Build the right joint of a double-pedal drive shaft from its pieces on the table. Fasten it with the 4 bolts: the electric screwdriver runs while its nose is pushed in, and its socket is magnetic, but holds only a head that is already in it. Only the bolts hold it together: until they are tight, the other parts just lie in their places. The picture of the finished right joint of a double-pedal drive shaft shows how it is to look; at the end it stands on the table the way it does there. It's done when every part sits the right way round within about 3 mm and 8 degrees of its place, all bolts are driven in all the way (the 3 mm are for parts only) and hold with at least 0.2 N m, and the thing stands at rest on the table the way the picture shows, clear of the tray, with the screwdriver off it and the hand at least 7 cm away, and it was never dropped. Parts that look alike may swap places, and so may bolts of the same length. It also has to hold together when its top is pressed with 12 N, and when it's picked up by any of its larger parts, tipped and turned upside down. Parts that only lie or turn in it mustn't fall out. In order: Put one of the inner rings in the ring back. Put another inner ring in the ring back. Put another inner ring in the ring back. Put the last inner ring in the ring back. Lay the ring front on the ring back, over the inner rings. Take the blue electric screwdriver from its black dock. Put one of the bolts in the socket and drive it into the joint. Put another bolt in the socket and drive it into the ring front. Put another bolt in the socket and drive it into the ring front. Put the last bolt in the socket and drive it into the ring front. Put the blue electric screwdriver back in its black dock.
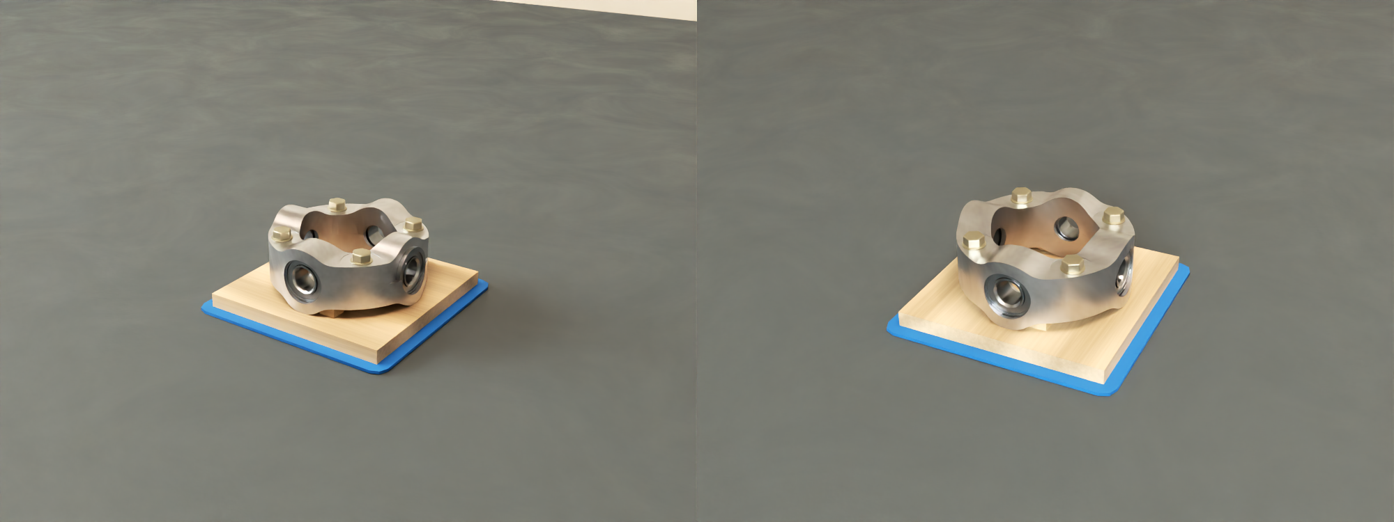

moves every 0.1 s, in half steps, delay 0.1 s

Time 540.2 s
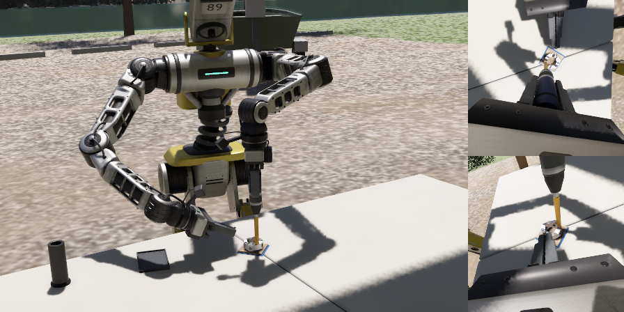C516 R497657608585544528531500405002e402606639 L511629603500600500504500600033e556558657

hold
R500500498
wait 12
R504502500
R512504503 L500508500
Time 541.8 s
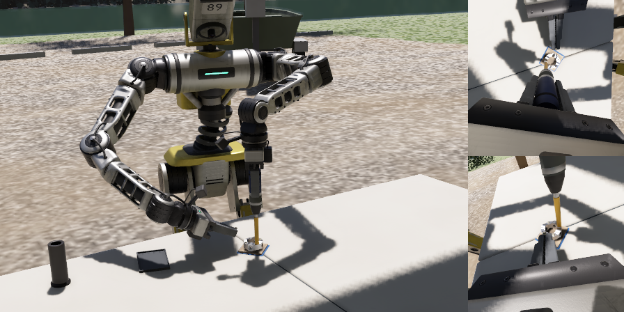C516 R497657608585544527531500405002e402606639 L511629603500600500504500600033e556558657

R522506505 L500506500
R528508506 L500504502
R531510508 L500504502
R525512508 L500502502
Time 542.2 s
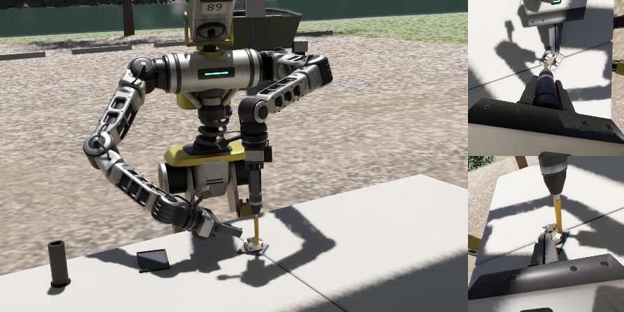C516 R502659609585544528531500405002e406607638 L511628603500600500504500600033e556558657

R516514505 L500502500
R508512501 L500502500
R506508502 L500500500
hold
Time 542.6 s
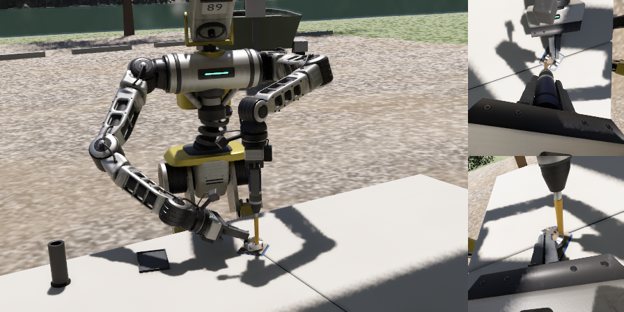C516 R505661610586544528531500405002e408608638 L511628603500600500504500600033e556558657

L502496500
L502490500
L502480500
R498500500 L500464500
